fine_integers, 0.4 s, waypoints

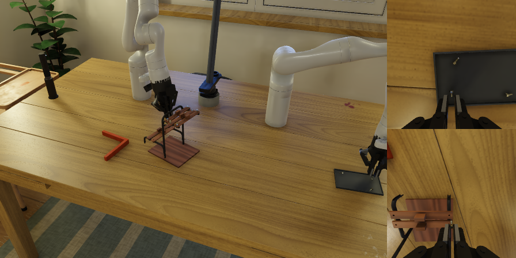R 333 -54 120, 5 20 -98, -95 30 1, 6. L 309 704 41, 0 0 -100, 7 -100 0, 10. Camera 1344 449 814, -77 -30 -57, -36 93 -1
33287,-5370,12015,-17521,23997,2011,589,30927,70382,4149,31396,1056,56,1001

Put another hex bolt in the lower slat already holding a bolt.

33508,-5226,10835,-17476,23987,1987,10,30927,70362,4159,31389,1061,64,1000
